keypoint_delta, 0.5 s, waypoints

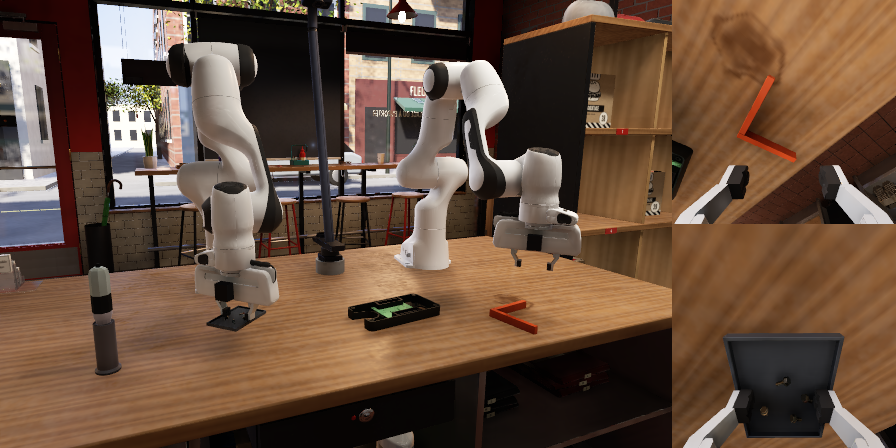R -219 378 950, 1 100 2, 91 0 -42, 51. L 499 309 1102, 0 100 0, 88 0 -47, 60. Camera 451, 0 18 98, 100 0 0

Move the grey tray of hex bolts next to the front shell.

R603498480484499484511499517 L500500500
